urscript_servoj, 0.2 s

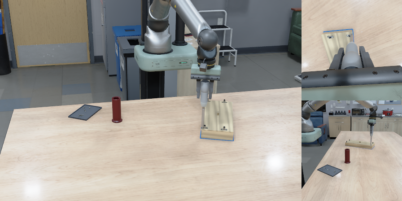R joints 8 53 23 70 -21 61 38, 683 54 186, -1 0 -100, -36 -93 0, 35. Torso joints 563. Base. Camera 2040 -420 771, -90 17 -39, 19 98 0
servoj([0.1366, 0.9271, 0.3987, 1.2228, -0.3607, 1.0677, 0.6582])
rq_move(174)
set_torso([0.563])
set_base([0.000, 0.000, 0.0000])

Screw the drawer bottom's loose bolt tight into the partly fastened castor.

servoj([0.1332, 0.9348, 0.3959, 1.2173, -0.3627, 1.0711, 0.6591])
rq_move(253)
